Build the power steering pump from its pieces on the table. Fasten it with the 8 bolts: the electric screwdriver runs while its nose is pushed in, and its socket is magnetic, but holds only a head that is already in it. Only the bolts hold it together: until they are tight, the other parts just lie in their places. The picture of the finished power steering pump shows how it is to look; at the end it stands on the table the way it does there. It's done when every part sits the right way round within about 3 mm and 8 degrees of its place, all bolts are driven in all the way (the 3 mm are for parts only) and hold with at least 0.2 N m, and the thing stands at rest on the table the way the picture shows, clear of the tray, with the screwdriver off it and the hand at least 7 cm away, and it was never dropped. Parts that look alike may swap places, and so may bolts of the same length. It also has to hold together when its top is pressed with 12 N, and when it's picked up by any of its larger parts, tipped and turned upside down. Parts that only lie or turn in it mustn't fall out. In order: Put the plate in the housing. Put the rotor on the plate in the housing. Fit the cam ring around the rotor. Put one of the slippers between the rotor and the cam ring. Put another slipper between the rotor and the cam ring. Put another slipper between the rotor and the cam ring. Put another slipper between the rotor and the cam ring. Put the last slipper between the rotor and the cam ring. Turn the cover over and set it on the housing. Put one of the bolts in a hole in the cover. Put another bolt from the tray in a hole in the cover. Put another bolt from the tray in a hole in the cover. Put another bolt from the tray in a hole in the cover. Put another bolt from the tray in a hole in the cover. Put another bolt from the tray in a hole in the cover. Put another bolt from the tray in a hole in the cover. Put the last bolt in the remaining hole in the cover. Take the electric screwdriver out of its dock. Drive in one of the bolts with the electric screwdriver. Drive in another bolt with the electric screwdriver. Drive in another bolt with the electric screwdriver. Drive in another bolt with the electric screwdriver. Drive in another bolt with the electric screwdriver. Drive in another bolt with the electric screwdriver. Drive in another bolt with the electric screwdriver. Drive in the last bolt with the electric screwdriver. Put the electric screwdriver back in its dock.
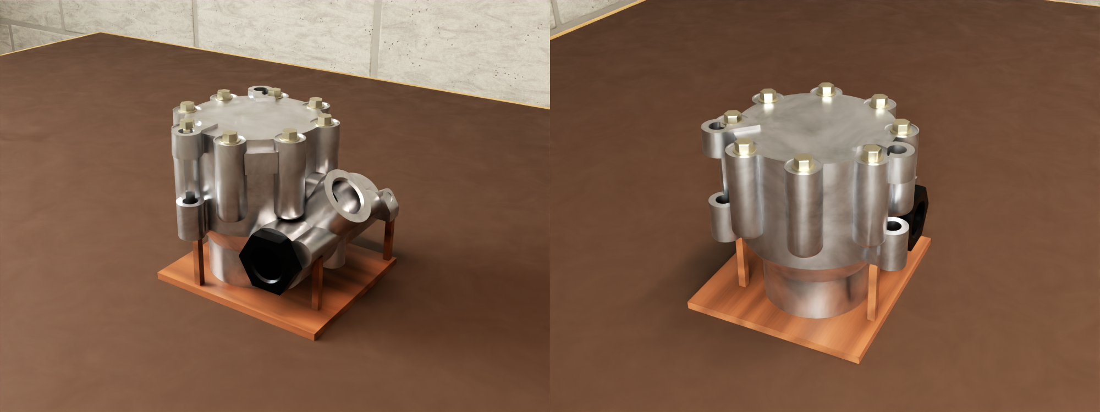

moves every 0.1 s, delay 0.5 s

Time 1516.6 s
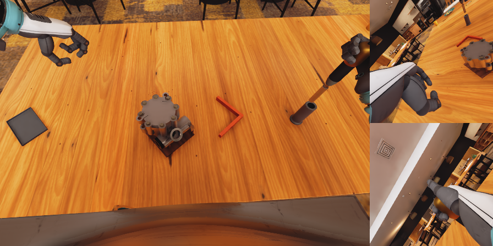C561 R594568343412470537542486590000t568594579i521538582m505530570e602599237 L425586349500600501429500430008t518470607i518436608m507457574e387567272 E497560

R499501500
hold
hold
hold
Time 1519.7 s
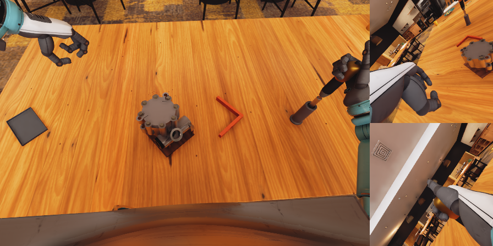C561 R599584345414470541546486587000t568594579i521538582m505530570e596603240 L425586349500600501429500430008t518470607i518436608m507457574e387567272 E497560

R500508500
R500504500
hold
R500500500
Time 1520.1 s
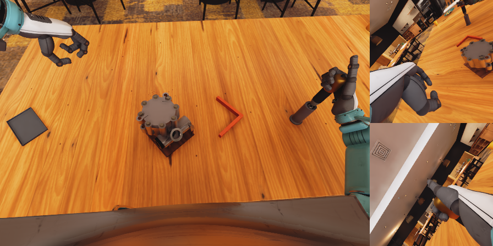C561 R599595345414470541546486587000t568594579i521538582m505530570e593604243 L425587349500600501429500430008t518470607i518436608m507457574e387567272 E497560

hold
Rm500503492
hold
hold
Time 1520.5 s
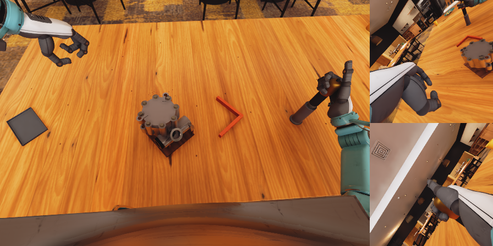C561 R599599345414471541546486587000t568594579i521538582m505530570e592604245 L425587349500600501429500430008t518470607i518436608m507457574e387567272 E497560

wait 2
R500500500501500500500t497501501i501500495m500502496
Ri501509506m500510513
Ri501528518m500531534
Ri501538521m500550538
Rt498502500i501531514m500541524
Rt499501500i501516506m500524510
Ri501508501m500512503
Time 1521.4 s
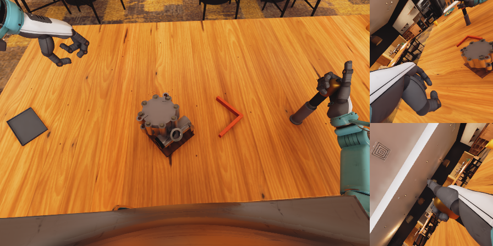C561 R599599345414470541547486587000t568594579i521538582m505530570e592604245 L425587349500600501429500430008t518470607i518436608m507457574e387567272 E497560

hold
Rm500504500
hold
R501500500
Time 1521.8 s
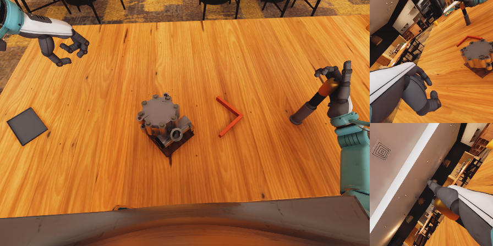C561 R599599345414470541546485587000t565595580i522575604m505576609e592604245 L425587349500600501429500430008t518470607i518436608m507457574e387567272 E497560

R504500501
R508500503
R514500505
R519500506
R521500507
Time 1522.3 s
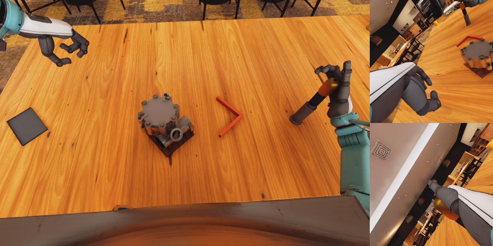C561 R599599345414470541546485587000t565596580i523580605m505584611e592604245 L425587349500600501429500430008t518470607i518436608m507457574e387567272 E497560

R522499508
R522497508
R522495508
R522491507
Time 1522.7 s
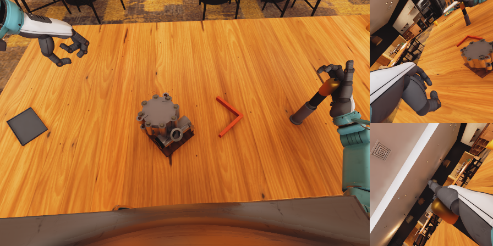C561 R602599346414470541546485587000t565596580i523581605m505584611e594603247 L425587349500600501429500430008t518470607i518436608m507457574e387567272 E497560

R520489507
R515491506
R510494504
hold
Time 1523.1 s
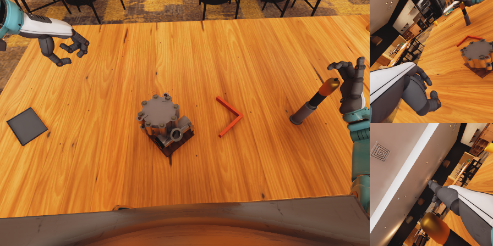C561 R611598349414470541546485587000t565596580i523581605m505584611e599599255 L425587349500600501429500430008t518470607i518436608m507457574e387567272 E497560

hold
R500500500
hold
hold
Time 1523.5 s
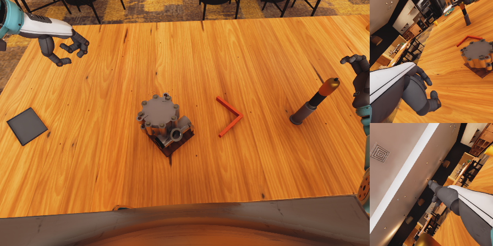C561 R619595352414470541546485587000t565596580i523581605m505584611e604594261 L425587349500600501429500430008t518470607i518436608m507457574e387567272 E497560

hold
hold
hold
hold
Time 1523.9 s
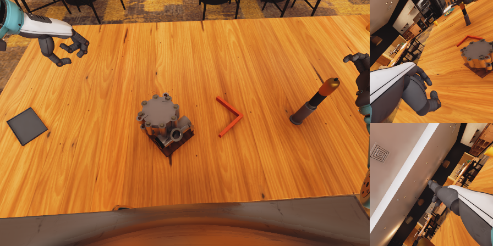C561 R621594352414470541546485587000t565596580i523581605m505584611e605593262 L425587349500600501429500430008t518470607i518436608m507457574e387567272 E497560

hold
hold
hold
hold
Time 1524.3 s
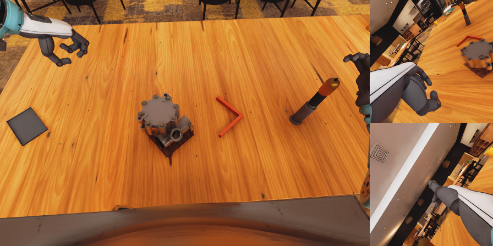C561 R621594352414470541546485587000t565596580i523581605m505584611e605593262 L425587349500600501429500430008t518470607i518436608m507457574e387567272 E497560

hold
hold
hold
hold
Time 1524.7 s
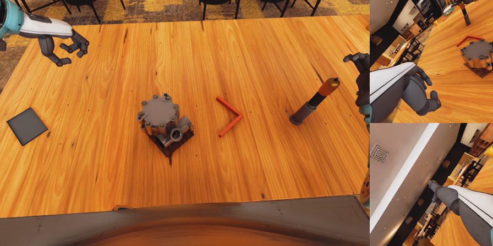C561 R621594352414470541546485587000t565596580i523581605m505584611e605593262 L425587349500600501429500430008t518470607i518436608m507457574e387567272 E497560

done
